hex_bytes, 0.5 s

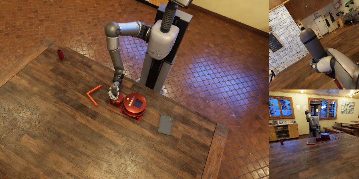R -15 960 512, 44 15 -89, -90 0 -44, 0, tips 12 41 101, 17 45 104, 3 43 102, -10 43 100. Base. Camera 1168, 9 85 52, 100 -10 0

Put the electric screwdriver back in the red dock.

8ED8177FE800800800FEC800800800800800800800800800800800800800800800
